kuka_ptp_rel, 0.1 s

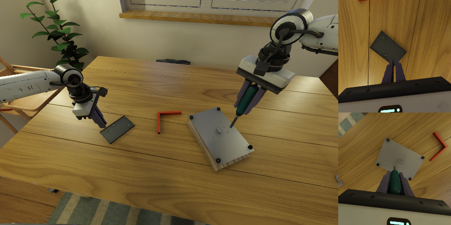R joints 106 46 -107 93 -79 84 -85, 497 -251 987, 0 0 -100, 77 64 0, 31. L joints 82 52 -100 85 -91 72 -50, 506 317 843, 1 -4 -100, -99 -12 0, 7. Torso joints 391. Base. Camera 148 2 1356, 65 2 -76, 4 -100 0

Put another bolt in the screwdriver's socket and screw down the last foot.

R: GRIP(0.5)
L: PTP_REL {A1 -0.57, A2 -1.16, A3 -0.81, A4 -2.27, A5 -1.42, A6 0.22, A7 -0.22}
L: GRIP(8.6)
